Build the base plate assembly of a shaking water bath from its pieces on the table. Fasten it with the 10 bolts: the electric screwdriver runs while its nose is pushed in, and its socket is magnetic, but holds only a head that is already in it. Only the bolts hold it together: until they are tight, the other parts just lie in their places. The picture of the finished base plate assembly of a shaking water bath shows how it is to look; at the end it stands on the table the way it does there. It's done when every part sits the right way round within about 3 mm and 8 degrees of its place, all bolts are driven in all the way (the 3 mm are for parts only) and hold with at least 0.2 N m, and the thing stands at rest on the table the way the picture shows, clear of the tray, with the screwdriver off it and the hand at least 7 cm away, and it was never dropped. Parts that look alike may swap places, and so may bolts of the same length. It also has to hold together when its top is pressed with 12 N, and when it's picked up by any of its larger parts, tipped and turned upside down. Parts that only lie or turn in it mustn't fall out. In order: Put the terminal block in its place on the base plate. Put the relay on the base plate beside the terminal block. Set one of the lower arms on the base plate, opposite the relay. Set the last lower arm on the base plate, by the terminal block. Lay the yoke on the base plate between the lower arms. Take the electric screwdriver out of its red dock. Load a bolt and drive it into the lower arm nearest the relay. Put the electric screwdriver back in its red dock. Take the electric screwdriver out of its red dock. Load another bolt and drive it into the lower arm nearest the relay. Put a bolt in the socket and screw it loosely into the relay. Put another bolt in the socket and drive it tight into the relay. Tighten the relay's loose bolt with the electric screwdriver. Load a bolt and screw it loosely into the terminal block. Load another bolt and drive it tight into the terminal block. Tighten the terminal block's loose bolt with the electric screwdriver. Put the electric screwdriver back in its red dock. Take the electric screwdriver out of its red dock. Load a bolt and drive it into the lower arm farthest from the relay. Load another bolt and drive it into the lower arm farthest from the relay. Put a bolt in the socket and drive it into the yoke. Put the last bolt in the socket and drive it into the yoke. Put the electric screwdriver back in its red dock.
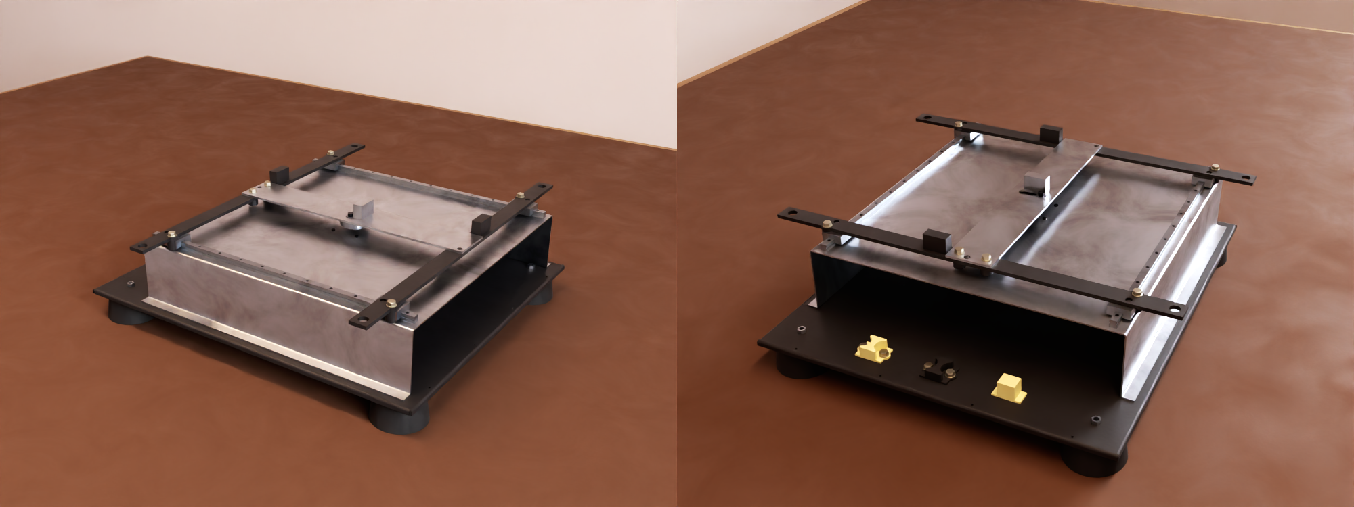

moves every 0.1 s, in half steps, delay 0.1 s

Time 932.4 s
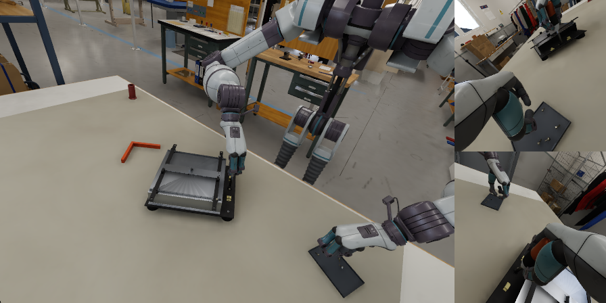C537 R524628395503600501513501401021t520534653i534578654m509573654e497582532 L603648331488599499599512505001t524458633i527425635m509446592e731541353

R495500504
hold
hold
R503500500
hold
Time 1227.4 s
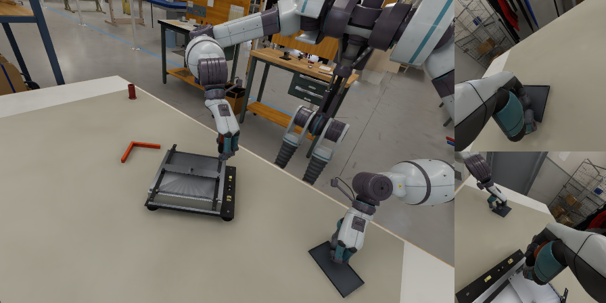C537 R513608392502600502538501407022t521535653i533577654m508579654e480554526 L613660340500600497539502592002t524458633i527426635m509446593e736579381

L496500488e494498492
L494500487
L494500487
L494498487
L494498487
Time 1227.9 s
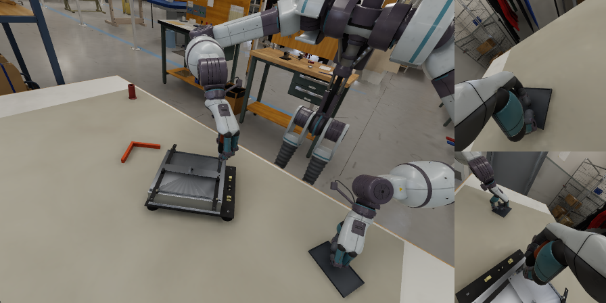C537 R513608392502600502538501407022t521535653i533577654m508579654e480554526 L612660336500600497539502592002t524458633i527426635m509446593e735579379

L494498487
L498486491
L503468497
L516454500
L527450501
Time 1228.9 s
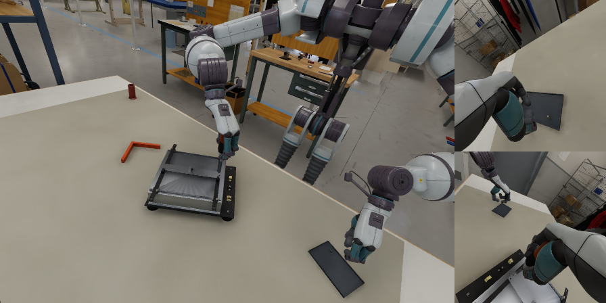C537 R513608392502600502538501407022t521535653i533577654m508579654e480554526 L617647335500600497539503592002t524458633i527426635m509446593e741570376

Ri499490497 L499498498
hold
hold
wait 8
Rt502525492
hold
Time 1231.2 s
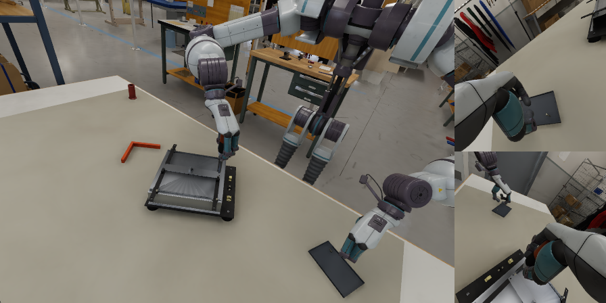C537 R513608392502600502538501407022t521535653i534576654m509579654e480554526 L615647334497600498573504568002t524458633i527426635m509446593e745559372

L497500500503534503500
L497500500503534503500
L497500500500536503500
L497500497500536503500
L496498498501536502500
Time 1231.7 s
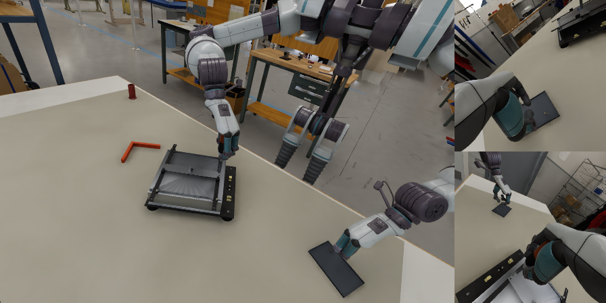C537 R513608392502600502538501407022t521535653i534576654m509579654e480554526 L614648334495600498591505540002t524458633i527426635m509446593e745551367

L497498497501534502500
L496498498501534502500
L497500500501536502500
L497500500501536502500e481492482
L497500500501534502500
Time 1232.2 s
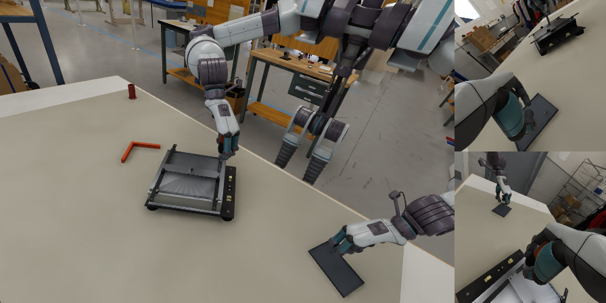C537 R513608392502600502538501407022t521535653i534576654m509579654e480554526 L613647334494600500599506511002t524458633i527426635m509446593e741546362

L494500499501534502500
L496502501501536502500
L496502501501536502500
L496500498501536502500
L496500501500536500500
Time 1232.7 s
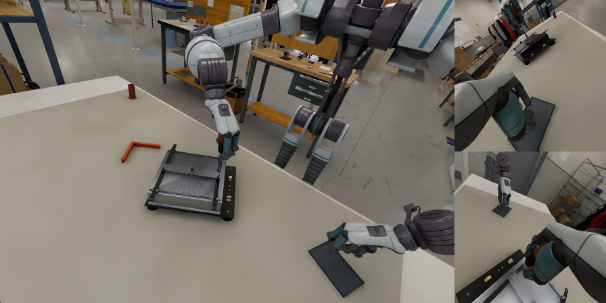C537 R513608392502600502538501407022t521535653i534576654m509579654e480554526 L612648334492600503596509475002t524458633i527426635m509446593e736548359

L494500499498534501500
L494502499500534500500
L496502498500536500500e465512485
L495500497500536500500
L496500498500534500500
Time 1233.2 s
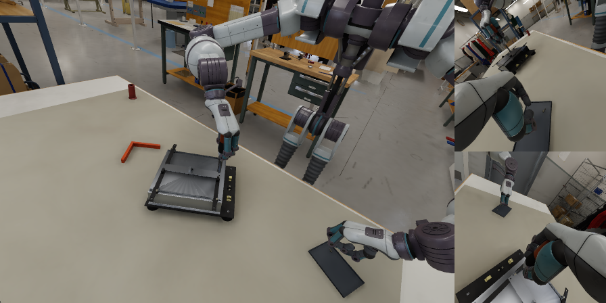C537 R513608393502600502538501407022t521535653i534576654m509579654e480554526 L611648335491600505582510444002t524458633i527426635m509446593e728553357

L496500501500530500500
Rt502525492 L497500500500526500500
L497502500500518500500
hold
hold
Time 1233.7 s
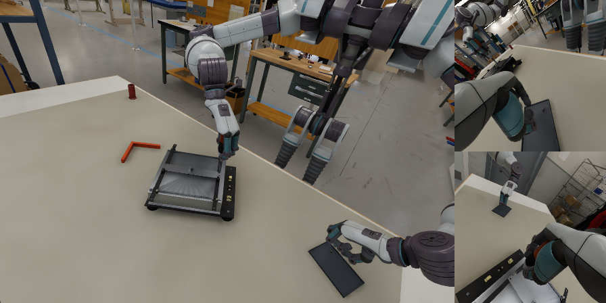C537 R513608392502600502538501407022t521535653i534576654m509579654e480554526 L610648334492599507565511425002t524458633i527426635m509446593e720556354

hold
hold
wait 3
Ri497490497
hold
hold
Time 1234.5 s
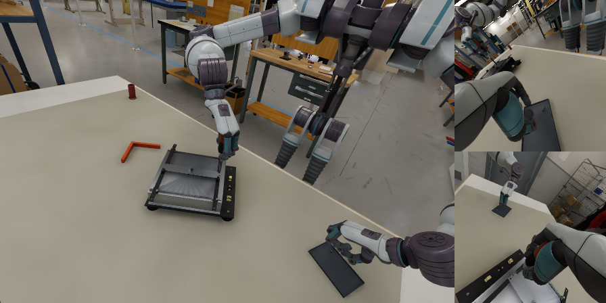C537 R513608392502600502538501407022t521535653i534577654m509579654e480554526 L610648334492599507565511424002t524458633i527426635m509446593e720557354

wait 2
L501500502
L503510507499498498500
L507520518497494497500
L507534528495492494500
L508542532495490494500
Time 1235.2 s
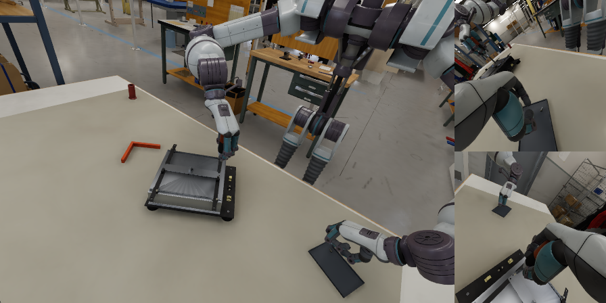C537 R513608392502600502538501407022t521535653i533577654m509579654e480554526 L610650336493600506566509426002t524458633i527426635m509446593e721557355

L506542523496492495500
L505534509e500506503
L503522503
L503512500
L500506500
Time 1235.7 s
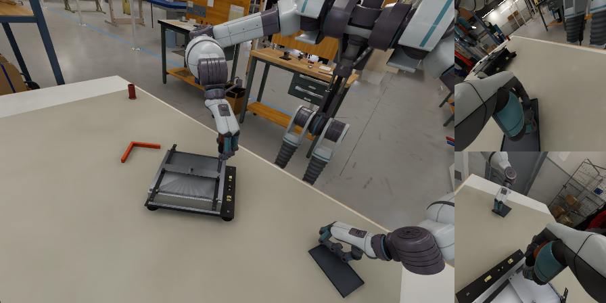C537 R513608392502600502538501407022t521535653i533577654m509579654e480554526 L612660341497600503570504429002t524458633i527426635m509446593e721559356

L500506500
hold
hold
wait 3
L498500501
L498502501
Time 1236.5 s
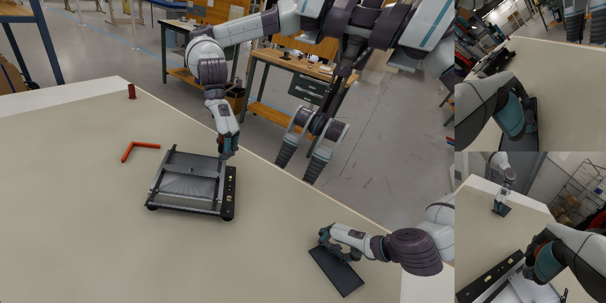C537 R513608392502600502538501407022t521535653i533577654m509579654e480554526 L612661341497600503570504429002t524458633i527426635m509446593e721560356

L498504501
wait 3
Rt501525492
hold
hold
L501502502t500500501
Lt500497501i500502501
Lt500495500i500504500
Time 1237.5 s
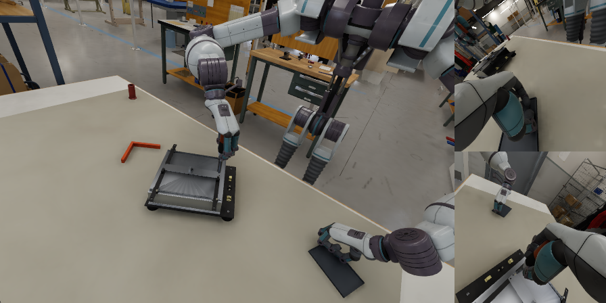C537 R513608392502600502538501407022t521535653i533577654m509579654e480554526 L612661341497600503570505429001t524458633i527426635m509446593e721560356

Li500505500
Lt500496500i500505500
Lt500497500i500504500
Lt500497500i500504500
L500500500t500496500
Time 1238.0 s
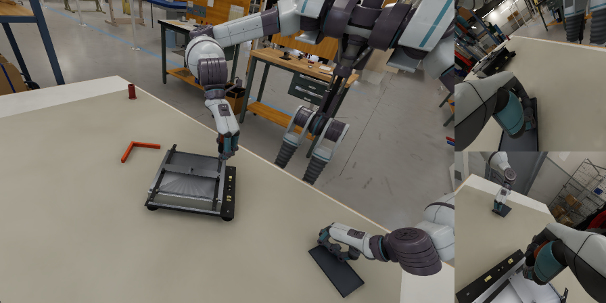C537 R513608393502600502538501407022t521535653i533577654m509579654e480554526 L612661341497600503570504429000t524452633i528433635m509446593e721560356

L501494502t500499499i500501500m500500499
L501486502t501498498i501503498m500500496
L502474499
Ri499490497 L502470499t501497499m500500496
L500474500i500503499m500500496
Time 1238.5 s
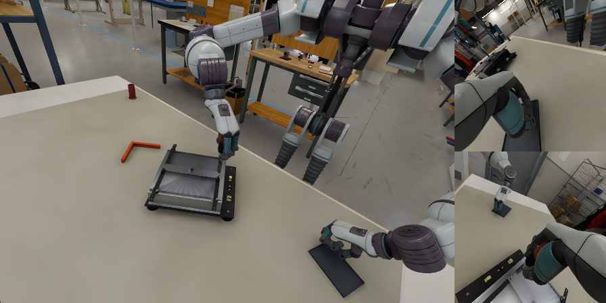C537 R513608392502600502538501407022t521535653i533577654m509579654e480554526 L612657341497600503570504429000t524450632i528434634m509446589e722558356

L500482500m500500496
Lm500500496
Lm500500496
Lm500500496
Lm500499497
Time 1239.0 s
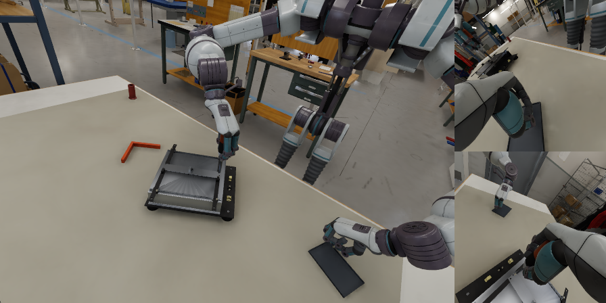C537 R513608392502600502538501407022t521535653i534576654m509579654e480554526 L612654341497600503570504429000t524450633i528434635m509445583e723557356

hold
hold
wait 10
L500496500497498503500
L498490501491492505500
L498486504485486504500
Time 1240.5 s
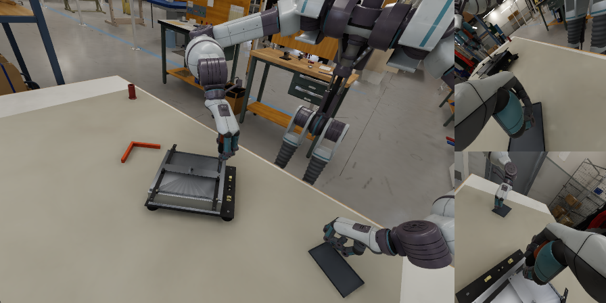C537 R513608392502600502538501407022t521535653i534576654m509579654e480554526 L612654341496600501571504430000t524450633i528434635m509445581e724556356

L499482506478482505500
L498480507473480508500
L497478505472478510500
L495480504473478508500t500498499
L495480504473478508500
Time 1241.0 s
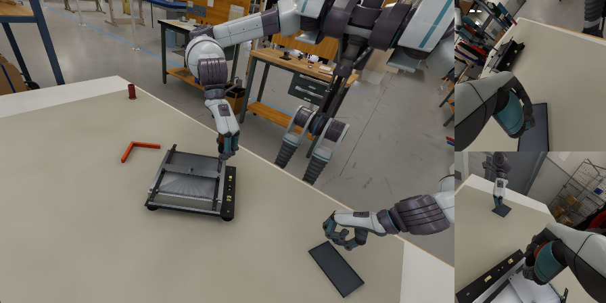C537 R513608392502600502538501407022t521535653i534576654m509579654e480554526 L611649341492598481582495443000t524450633i528434635m509445581e734550359

R505496496500498500500 L494480505472480510500
R517492492500496500500 L492480506472480510500
R530486483500492500500e497498474 L494480505472478510500
R547480472500488500500 L494482505471478508500e517522525
R564472461500484500500t502525492 L493482503471478508500
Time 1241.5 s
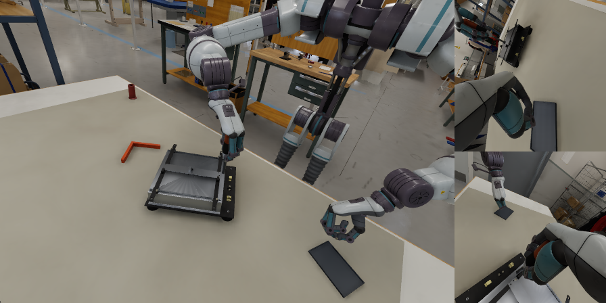C537 R517607390502600502542501409022t521535653i534576654m509579654e480554523 L609643341492588453593490465000t524450633i528435635m509445581e741549363

R577468456500478500500 L491480502471478508500
R587468455501476502500 L495484504471478508500
R589464454500478500500 L494482502471478508500
R588462453500478500500 L491480502471478508500t500497499
R586464454500476500500 L491480502471476508500
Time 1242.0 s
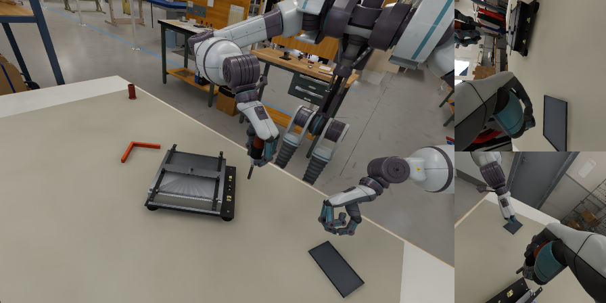C537 R539598378501600502559501419022t522535653i534576654m509579654e482556503 L607637341497572431599491487000t524450633i528435635m509445581e743560371

R586464454500476500500e519494408 L493482503471476508500
R585464452499476498500 L494482502469478507500
R586462451499476498500 L493482501469478507500
R589462451500476500500 L491482502471476508500
R588464450500478500500 L493484503471476508500
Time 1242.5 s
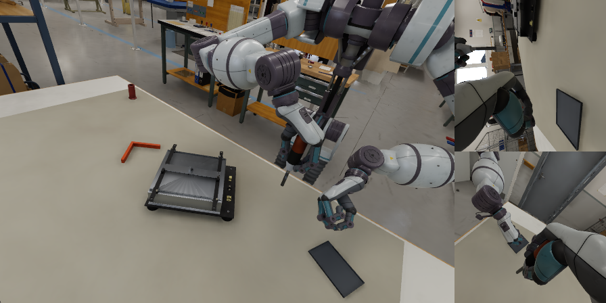C537 R563588364501600502576501435022t522535653i534576654m509579654e488556478 L605631341508553415600499509000t524450633i528435635m509445581e739576380

R585464450500478500500 L494484502471476505500
R584464451499478498500e545480410 L493484501471476505500
R585464452499476498500 L492486499471476508500
R588464453498476501500 L490484500471478508500e454552532
R589464451498478501500 L493484501471476505500t501497499
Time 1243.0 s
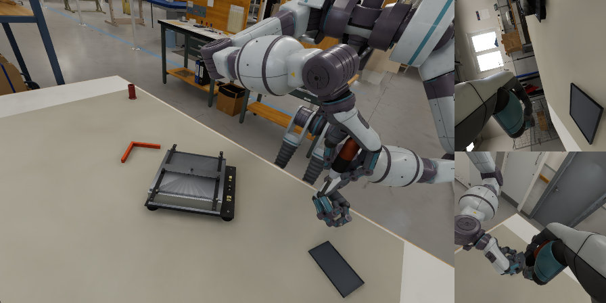C537 R587579351500600503589501454022t522535653i534576654m509579654e501551452 L603626341524531408595512529000t524450633i528435635m509445581e730593391

R579478455500480500500 L492484499474478506500
R555510469499486498500 L493488501478482505500
R529534485499492498500 L494492502484488503500
R509538495 L495496504490494500500
R500528500
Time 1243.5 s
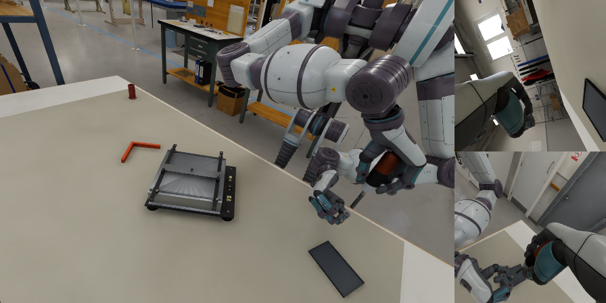C537 R602581342500600503594501467022t522535653i534576654m509579654e514550436 L602621341537515408589523540000t524449633i528435635m509445581e719603398

hold
L502500499
hold
R500500500
hold
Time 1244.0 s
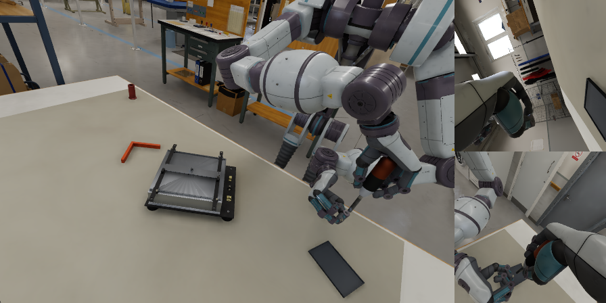C537 R602583342500600502594501466022t522535653i534576654m509579654e515552437 L602621341538514408589523540000t524449633i528435635m509445581e718604398

hold
hold
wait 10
R501508502
R501518502
R500528500
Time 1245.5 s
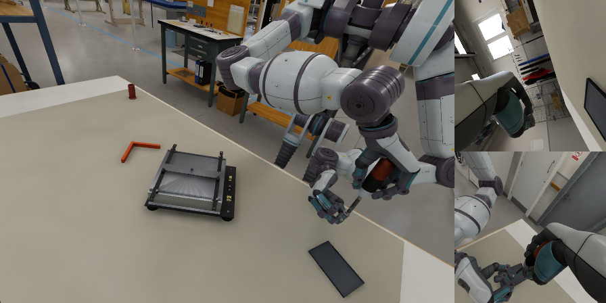C537 R602585342500600502594501466022t522535653i534576654m509579654e515553437 L602621341538514408589523540000t524449633i528435635m509445581e718604398

R500528500e499508506
R500524500
R499516498i497490497
R500510500
R498504501
